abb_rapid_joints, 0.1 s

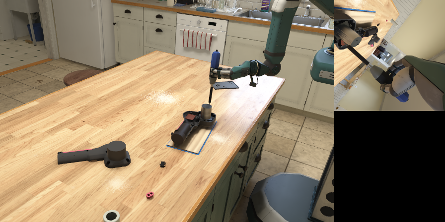R joints -42 49 131 -89 -86, 492 341 240, 100 8 -6, -8 100 5, 26, tips 17 27 124, 24 68 125, 6 68 125. Torso joints 698. Base. Camera 85 1429 653, 44 -76 -47, -85 -52 4
MoveAbsJ [-41.6,48.7,131.4,-89.4,-85.7], vmax, fine, tool0;
g_MoveTo 26.0;
Set_thumb [16.8,27.2,124.2];
Set_index [23.5,68.4,125.3];
Set_middle [6.2,68.0,125.0];
Set_torso [697.8];
Set_base [0.0,0.0,0.0];

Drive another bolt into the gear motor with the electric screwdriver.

MoveAbsJ [-42.9,53.2,131.0,-95.5,-87.0], vmax, fine, tool0;
g_MoveTo 11.2;
Set_thumb [18.0,57.1,113.2];
Set_index [21.6,51.7,120.2];
Set_middle [5.6,54.9,119.9];
